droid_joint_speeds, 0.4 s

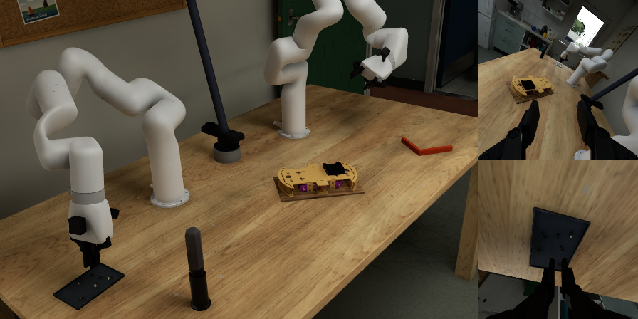R joints 27 -56 -90 140 -77 58 -125, 240 -722 81, 6 -19 -98, 93 37 -1, 9. L joints 23 31 -80 128 51 138 39, 330 380 259, 0 -100 -9, -87 -5 50, 56. Camera 1227 -1187 815, -63 64 -44, 73 68 -6

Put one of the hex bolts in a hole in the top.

[-0.03, 0.02, -0.14, 0.11, -0.28, -0.17, 0.27, 0.89, 0.00, 0.00, 0.00, 0.00, 0.00, 0.00, 0.00, 0.37]
